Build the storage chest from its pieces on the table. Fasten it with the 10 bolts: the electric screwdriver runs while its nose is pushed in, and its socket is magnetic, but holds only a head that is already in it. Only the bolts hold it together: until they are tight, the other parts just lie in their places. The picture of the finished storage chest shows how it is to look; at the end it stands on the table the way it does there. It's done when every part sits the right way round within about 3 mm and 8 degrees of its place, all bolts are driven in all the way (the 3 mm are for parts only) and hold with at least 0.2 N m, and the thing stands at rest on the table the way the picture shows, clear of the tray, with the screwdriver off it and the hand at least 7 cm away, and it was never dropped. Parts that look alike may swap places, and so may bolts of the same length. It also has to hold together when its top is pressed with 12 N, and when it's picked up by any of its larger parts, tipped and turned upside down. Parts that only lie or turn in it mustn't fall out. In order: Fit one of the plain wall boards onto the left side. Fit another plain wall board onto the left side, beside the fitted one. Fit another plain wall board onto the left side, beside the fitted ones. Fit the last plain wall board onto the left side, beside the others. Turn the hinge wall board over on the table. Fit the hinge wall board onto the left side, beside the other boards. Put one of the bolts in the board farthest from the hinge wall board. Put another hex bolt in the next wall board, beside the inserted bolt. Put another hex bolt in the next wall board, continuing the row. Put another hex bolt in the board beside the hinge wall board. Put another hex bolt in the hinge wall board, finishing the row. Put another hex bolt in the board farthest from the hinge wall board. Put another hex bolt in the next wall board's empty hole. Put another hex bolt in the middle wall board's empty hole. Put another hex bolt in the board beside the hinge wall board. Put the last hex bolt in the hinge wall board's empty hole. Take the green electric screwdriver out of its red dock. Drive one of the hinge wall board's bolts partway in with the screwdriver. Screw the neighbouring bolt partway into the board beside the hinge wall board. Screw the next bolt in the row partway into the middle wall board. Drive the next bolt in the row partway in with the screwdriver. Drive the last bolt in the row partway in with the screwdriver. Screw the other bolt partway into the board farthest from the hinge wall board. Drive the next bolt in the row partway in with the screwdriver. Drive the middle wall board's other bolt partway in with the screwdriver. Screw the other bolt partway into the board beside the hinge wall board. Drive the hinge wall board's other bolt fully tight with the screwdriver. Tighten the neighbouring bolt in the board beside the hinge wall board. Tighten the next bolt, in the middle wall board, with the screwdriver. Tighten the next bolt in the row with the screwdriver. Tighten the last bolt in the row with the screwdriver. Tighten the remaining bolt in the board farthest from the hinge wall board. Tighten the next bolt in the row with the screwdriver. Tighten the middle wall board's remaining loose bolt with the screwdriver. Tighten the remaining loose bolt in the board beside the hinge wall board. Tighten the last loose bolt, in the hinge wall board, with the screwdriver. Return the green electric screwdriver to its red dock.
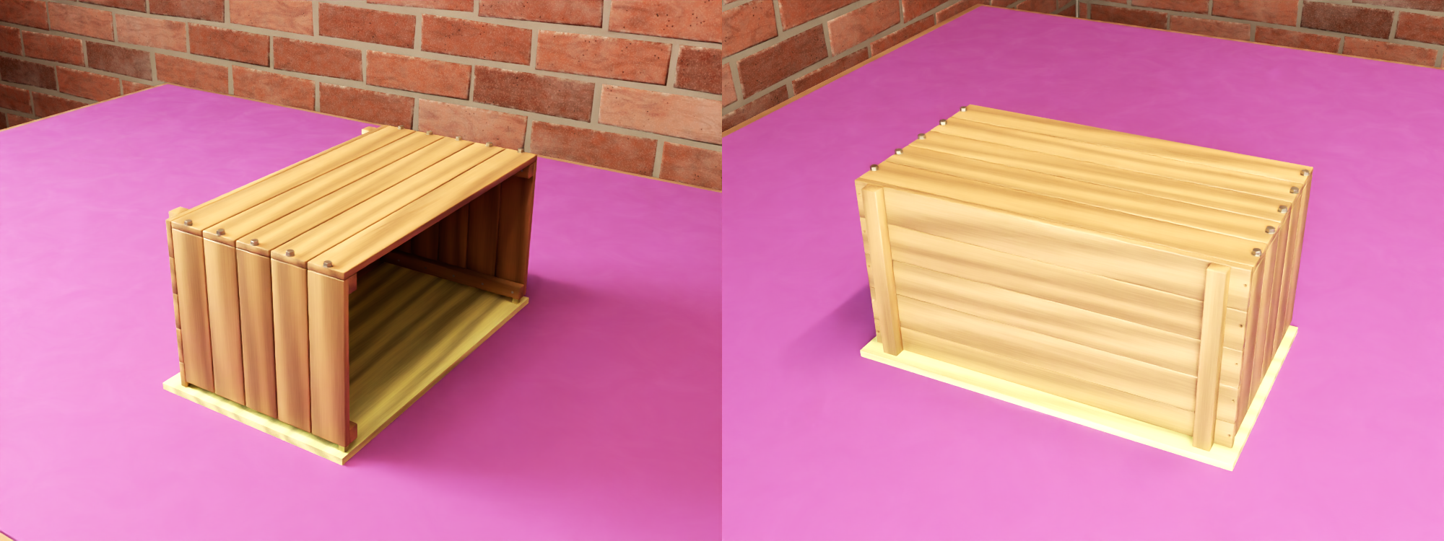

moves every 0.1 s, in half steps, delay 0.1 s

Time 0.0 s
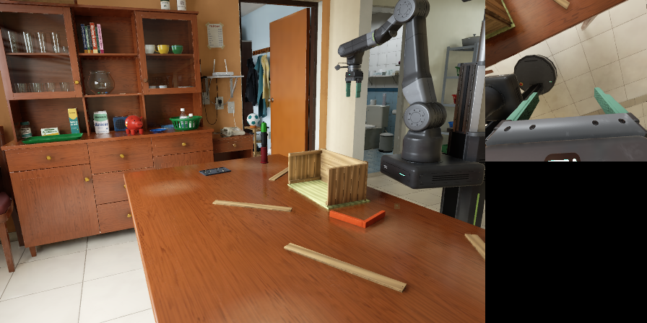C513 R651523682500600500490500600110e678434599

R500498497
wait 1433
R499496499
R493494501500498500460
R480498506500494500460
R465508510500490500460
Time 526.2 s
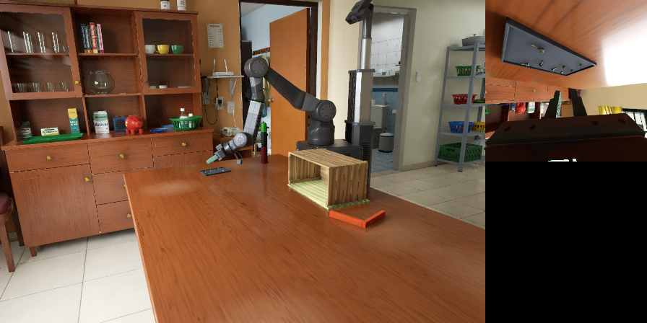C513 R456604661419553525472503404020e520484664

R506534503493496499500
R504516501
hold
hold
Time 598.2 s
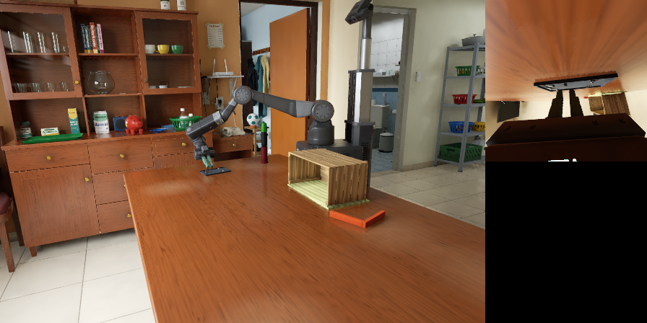C513 R457609668535555424591500542012e506515695

R501508499
R503510500
R503510500
R503508500
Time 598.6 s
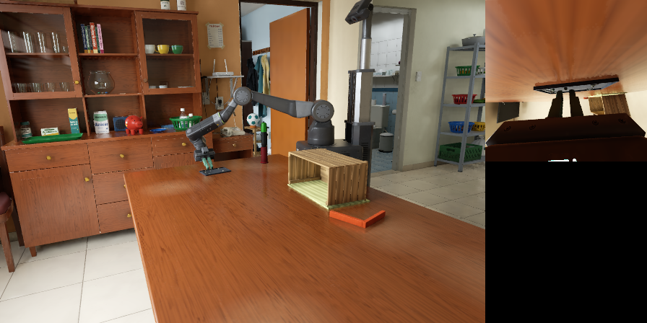C513 R458611668535554424591500542012e505517695

R501506499
R501504499
hold
R503500500500500500488
hold
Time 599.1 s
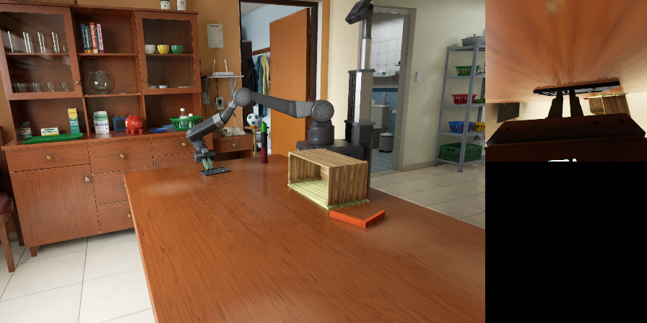C513 R458612668535554424591500542012e505518695

hold
hold
hold
hold
hold
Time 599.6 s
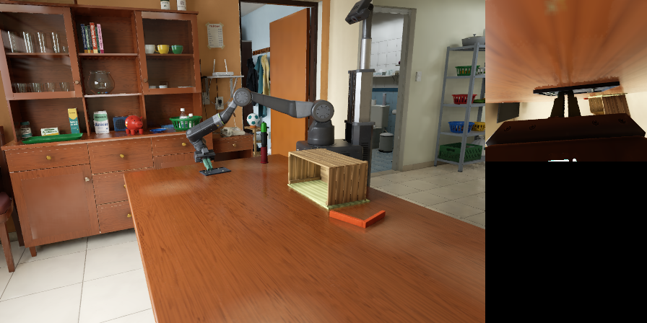C513 R458612668535554424591500542006e505518695

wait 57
R501494499501500501500
R504486496500498503500
R507472484499492507500
R510462473497484514500
R517460455494472525500
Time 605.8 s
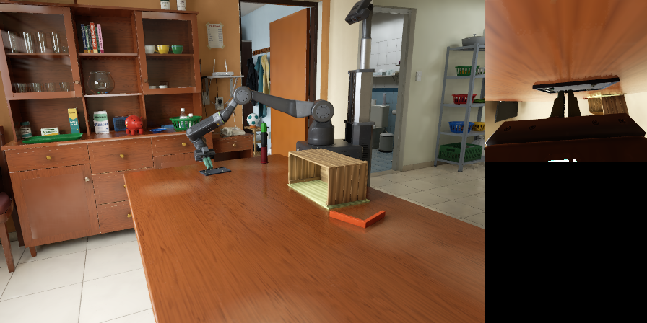C513 R459607665537556426588506547006e506512692

R524460439490462533500
R531464429489454537500
R535468425487450538500
R539470426487448538500
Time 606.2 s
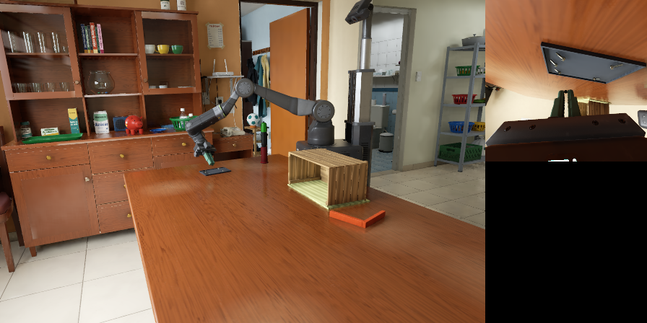C513 R465600650544561434562532571006e509502680

R542470429485448538500
R544468433483446537500
R546468436483446534500
R546468439482446533500
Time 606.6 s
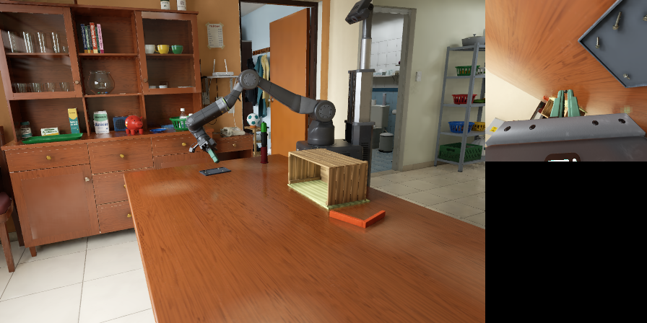C513 R473594636550567444523551583006e515492667

R548468440482446533500
R551468443480444531500
R555470448480444528500
R558472450479444527500
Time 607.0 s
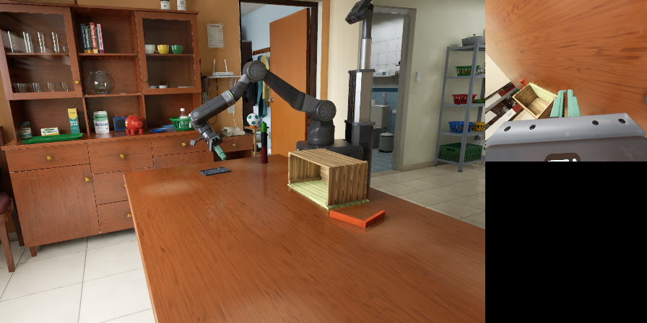C513 R483587623554572457475563574006e524482656

R558470453479444527500
R558470456477444526500
R558470459479442524500
R561470462479442521500
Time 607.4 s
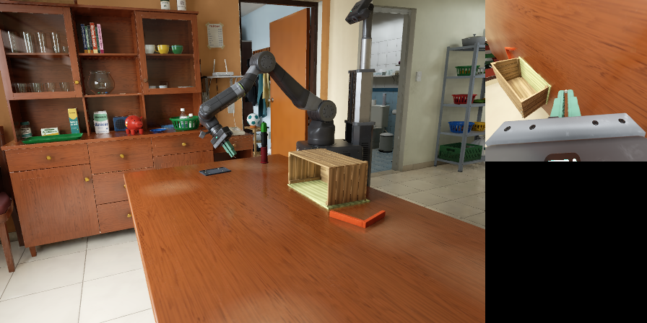C513 R497581612555578470432563538006e534473647

R561468464477442520500
R561470467477440520500
R559472472477440520500
R558474476477440517500
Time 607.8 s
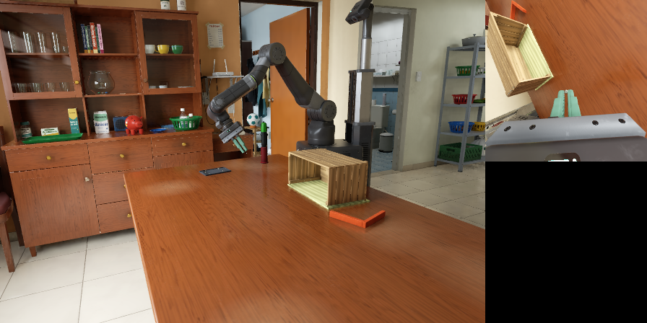C513 R511574604554582482416554492006e545465641

R558476479477440514500
R559476483477440514500
R561474484477440514500
R559476486479440513500
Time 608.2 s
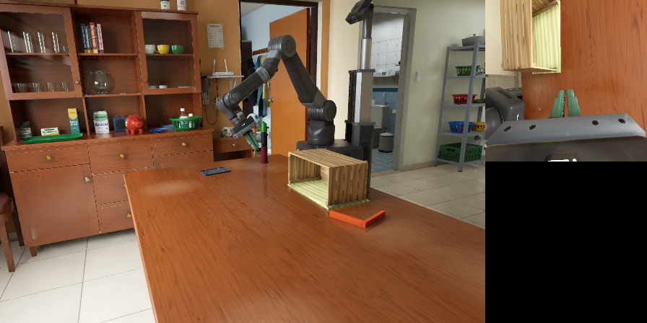C513 R522570600551585490423541451006e556458638

R559478489480438511500
R559476491479438510500
R559476491479438510500
R559476494480438509500
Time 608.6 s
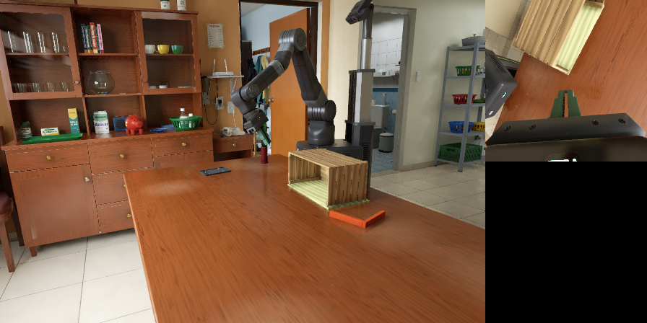C513 R535565596546589500452524416006e568452638

R561476496480438506500
R557478500482436504500
R554482503483438506500
R550492504484442504500
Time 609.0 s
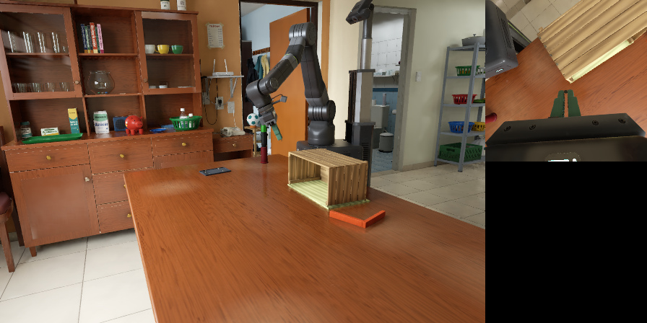C513 R547560595539592508498510400006e579447639

R545504506486450503500
R531524506490464501500
R518536504493476501500
R510542501
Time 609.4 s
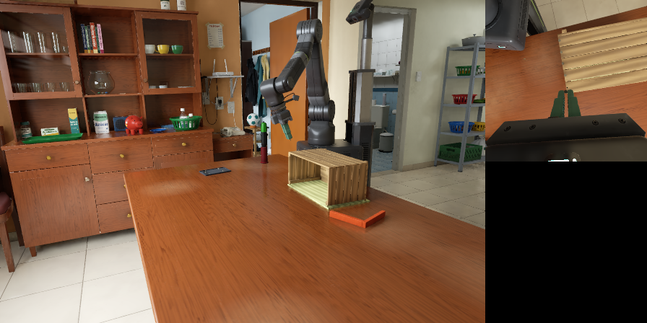C513 R556564596534593512533500405006e583446638

R506540503
R501528504500500500500
R500514503
hold
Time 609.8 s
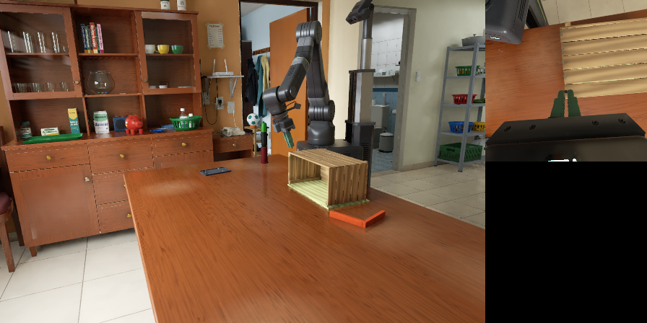C513 R557571596534593512534500406006e581448635

R501500501
hold
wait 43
R499502501
R499506501
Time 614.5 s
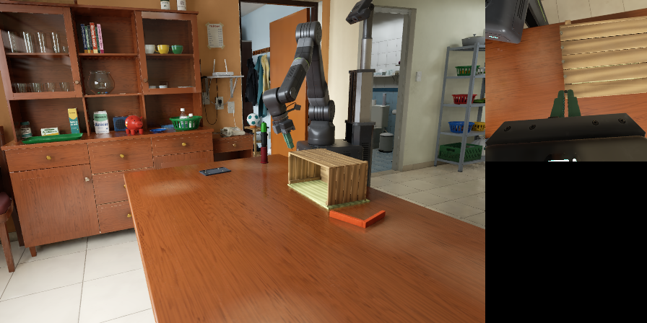C513 R556572596534593512534500406006e581448634

R500508500
R501508501
R501504501
hold
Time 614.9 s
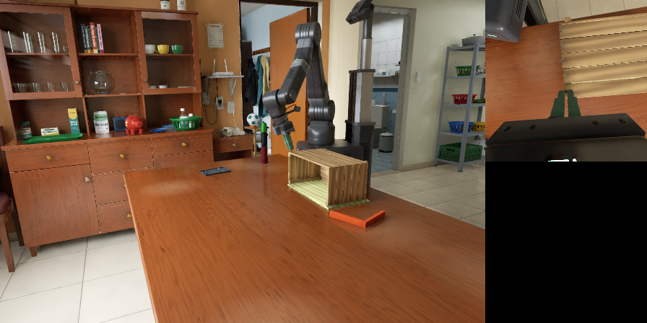C513 R556573596533593512534500406006e581449633

R501500501
hold
R500500503
R499500501
hold
R501500501
hold
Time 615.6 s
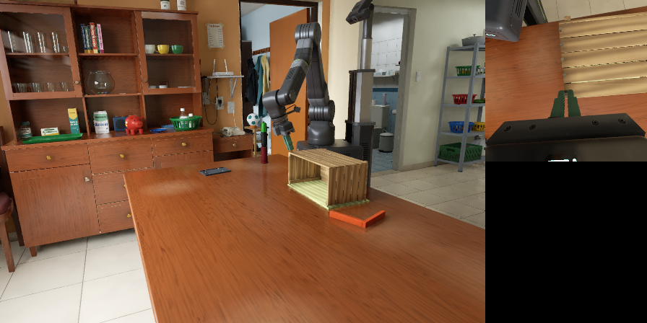C513 R556574596534593512534500406006e580449633

R501502501
hold
hold
R501500501
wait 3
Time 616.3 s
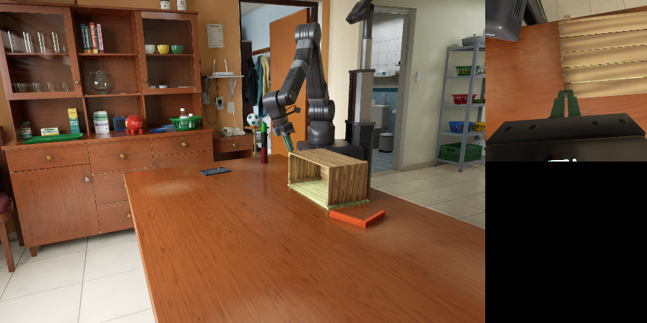C513 R556574596533593512534500406006e580450633

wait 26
R501500501499498501514
hold
hold
hold
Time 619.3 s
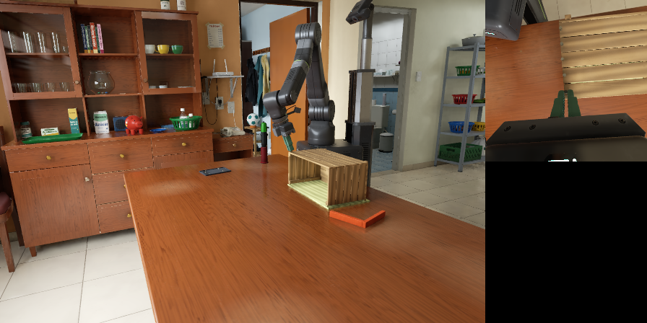C513 R556574596533594512534500406006e581450633

hold
hold
hold
hold
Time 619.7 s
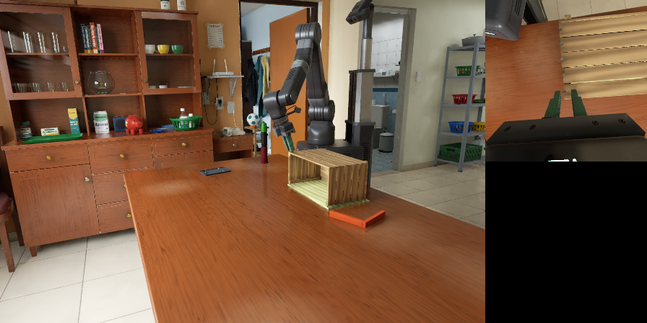C513 R556574596533594512534500406020e581450633

hold
R500498503
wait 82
R501494501500502500500
R499488501
R487482501503510500500
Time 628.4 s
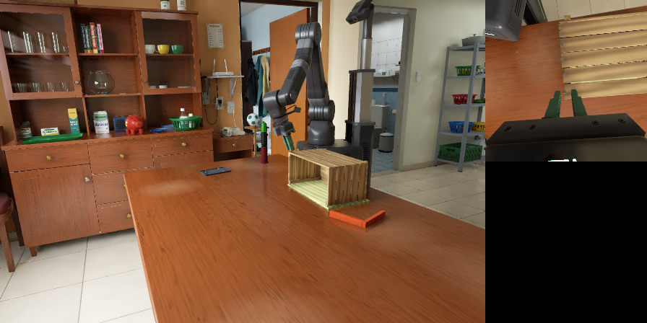C513 R556573596533594512534500406020e581449633

R472480503510522501500
R452486506517536503500
R435496509523548506500
R422502513527556507500
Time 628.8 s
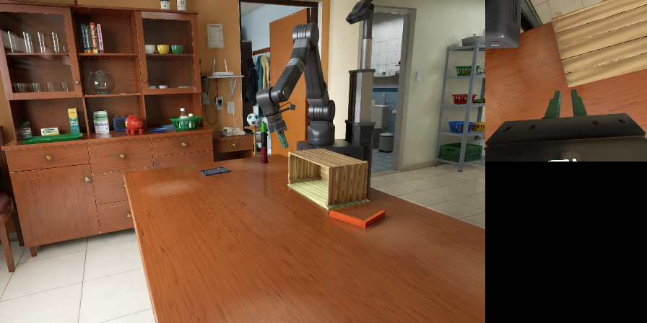C513 R546570597534593514508512401020e576451633

R415506517530558507500
R415510523530560507500
R418514529530560507500
R422516536531560508500
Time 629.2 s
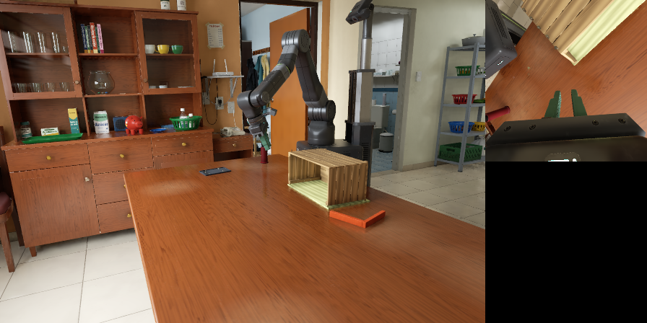C513 R527573601538591519463533413020e563459631

R424518540533560510500
R427520545533558510500
R429522548534558508500
R429522551534558508500
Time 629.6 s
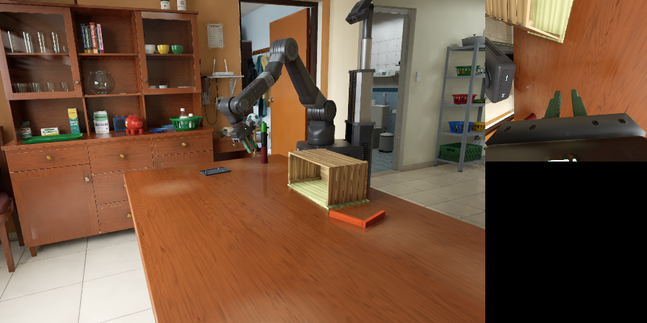C513 R510577611542588524428548450020e550468631

R431524553535558510500
R437526558537558508500
R441528562537556508500
R445530567540556508500
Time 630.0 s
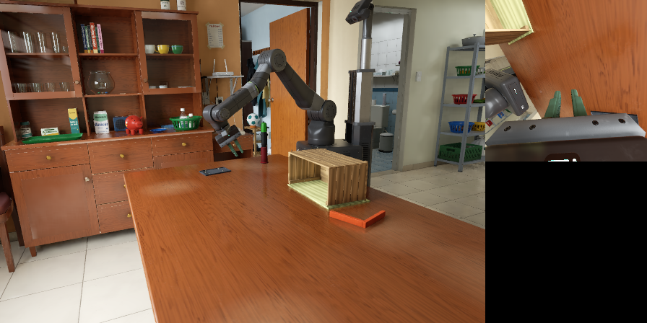C513 R494584625549583528413549506020e537479635

R451532569540554508500
R455536574540554508500
R458538576541554507500
R461542579542552506500
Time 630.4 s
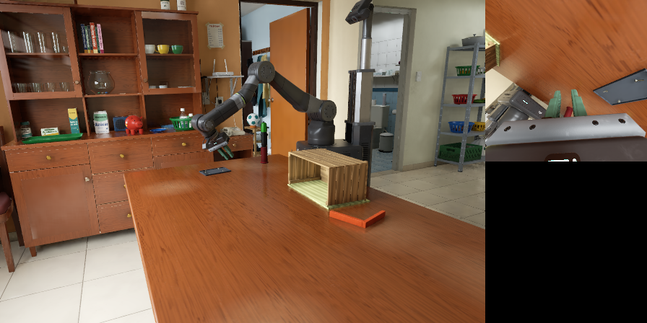C513 R484591639556577531422537550020e524492640

R463542579544552507500
R472544579544550507500
R479544578541546504500
R485544564534536503500
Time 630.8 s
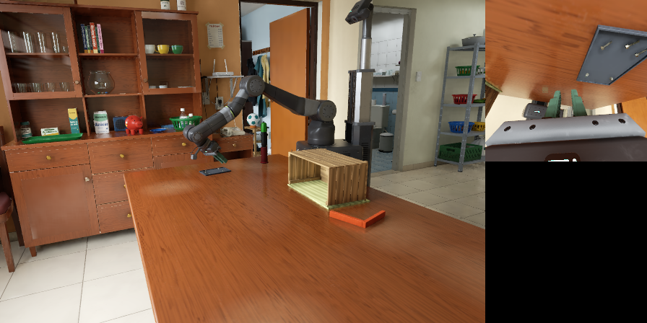C513 R478601656565569531447512584020e514507649

R490542547525524503500
R496532527514514503500
R500520511
R501510504501500501500
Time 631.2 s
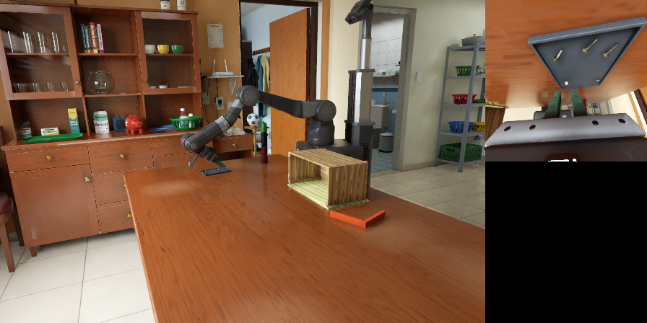C513 R476609663568566531458500591020e511516652

hold
R500498500500500500500
hold
hold
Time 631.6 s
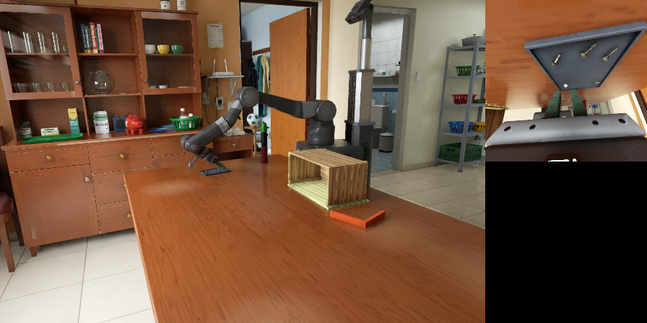C513 R476609663568566532458500591020e510516652

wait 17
R503500503500500500490
R503500503500496500500
R503502503500492500500
R503504500500488500500
R503508503500486500500
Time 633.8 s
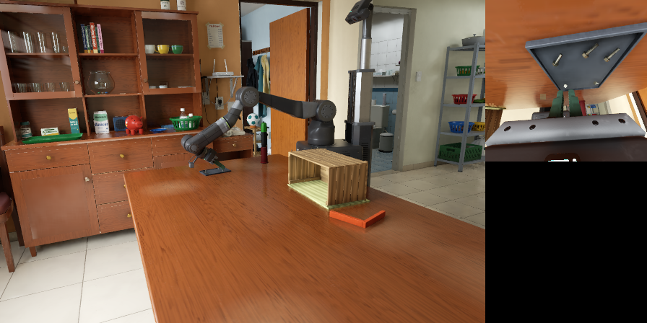C513 R476610663567566534454500589010e511516651

R503510503500490500500
R503512503
R501510501
hold
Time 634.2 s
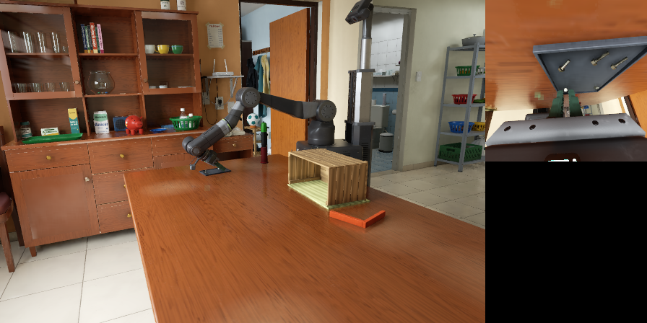C513 R476612664565565538449500586010e511518650

R501502501
R503502500499498501490
hold
R501502501500500500500
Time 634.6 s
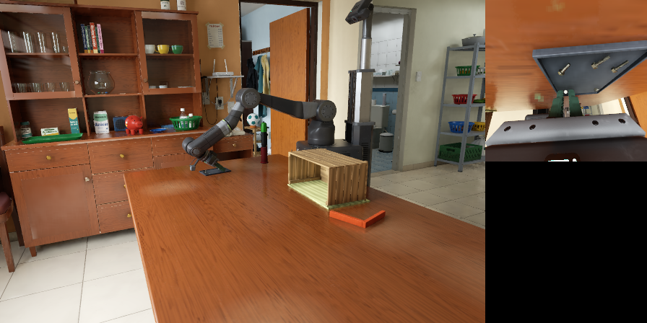C513 R476613663564566539448500586010e511518649

hold
hold
hold
hold
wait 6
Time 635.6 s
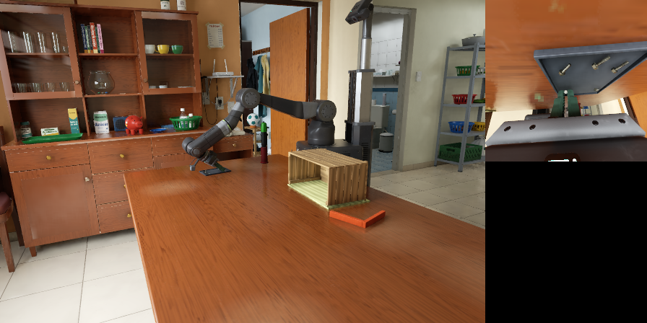C513 R476613663565566539449500586006e511518650

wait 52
R504500501
R504494501
R503486497
R501470487496496501500
R501456473490490501500
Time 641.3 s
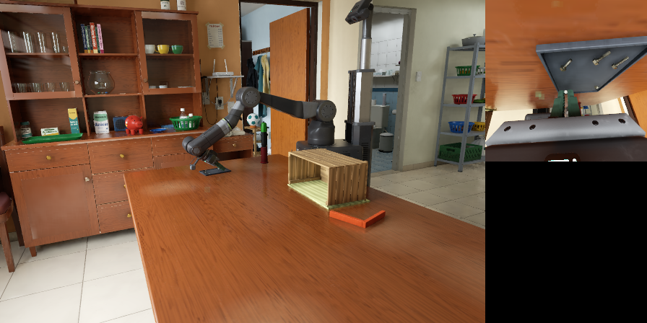C513 R476609662564566539448501585006e512515649

R501448450484484501500
R503448432480480500500
R504450419476474501500
R507452411473472501500
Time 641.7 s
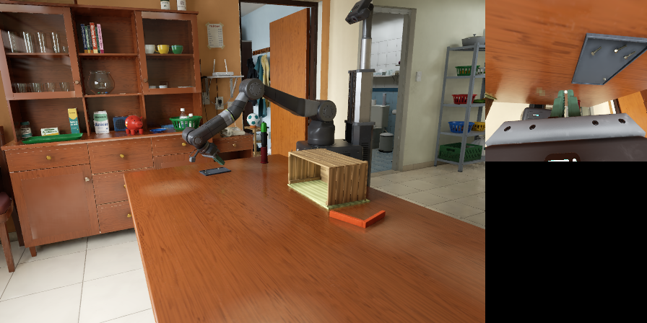C513 R476599648557573538435512575006e518504642

R512452408473470501500
R518454411475470500500
R522454412475470500500
R525454412475470500500
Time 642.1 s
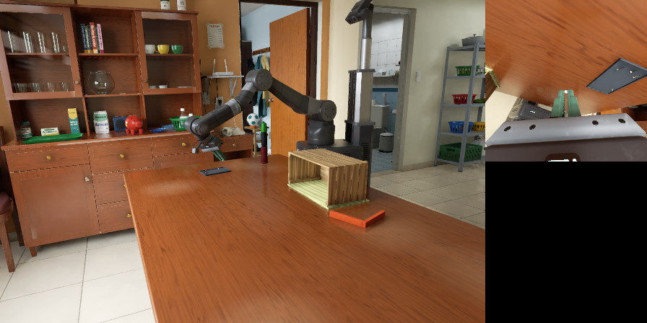C513 R480588628548580535420525554006e527495634

R529456414473468499500
R534458415475468497500
R539458418476468499500
R546458419476468499500
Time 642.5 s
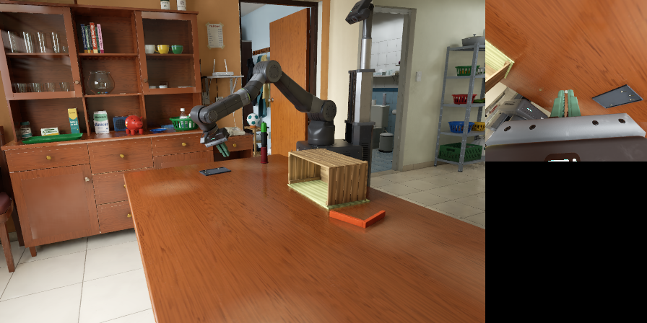C513 R487579608541586531410534527006e537486627

R551460418475466497500
R552464416476466496500
R555466419477466497500
R561464422477464497500
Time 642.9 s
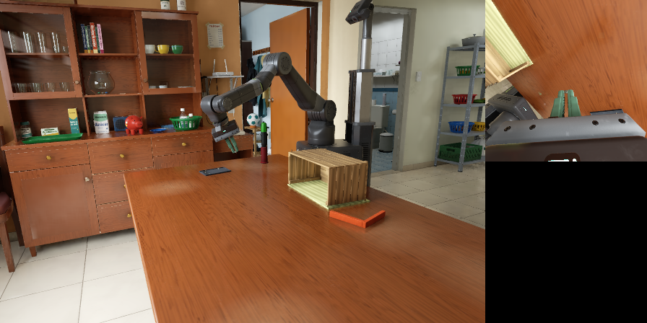C513 R498571589535590525407538496006e547479622

R566462425477464494500
R568466426477464494500
R571470432477464494500
R576474435479464493500
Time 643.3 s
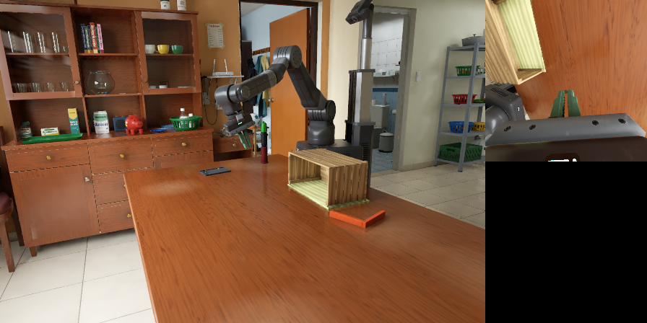C513 R513564573533593519415538464006e558473618

R580478439479462493500
R585482440479462493500
R588486443482462493500
R590490446483462492500
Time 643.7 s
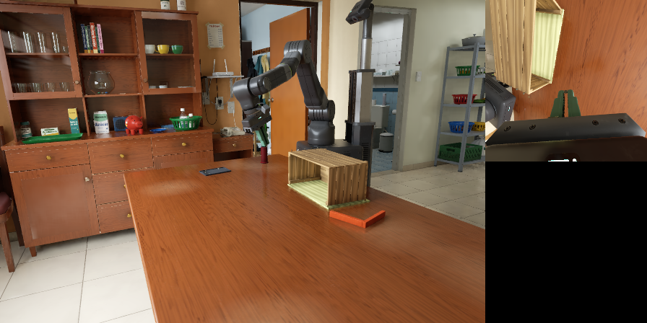C513 R534561557533593515435534432006e569469614

R592492450483462492500
R593490454482464490500
R596492457482464490500
R599498460483462492500
